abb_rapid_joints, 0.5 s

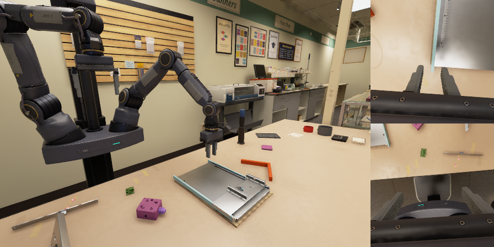R joints -43 21 -4 90 -14 82 43, 377 -17 1140, 0 -1 -100, 0 -100 1, 110. L joints 12 49 -21 81 -4 43 158, 505 413 820, -1 0 -100, 2 -100 0, 32. Torso joints 530. Base. Camera 1035 -135 1163, -78 58 -24, 61 79 -4
T_ROB_R: MoveAbsJ [-43.4,21.4,-3.8,89.7,-14.1,82.3,43.3], vmax, fine, tool0;
T_ROB_R: g_MoveTo 110.0;
T_ROB_L: MoveAbsJ [12.5,48.7,-21.0,81.4,-3.5,43.2,158.1], vmax, fine, tool0;
T_ROB_L: g_MoveTo 32.3;
Set_torso [530.3];
Set_base [0.0,0.0,0.0];

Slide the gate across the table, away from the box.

T_ROB_L: MoveAbsJ [13.5,51.4,-20.8,81.0,-2.9,40.7,157.7], vmax, fine, tool0;
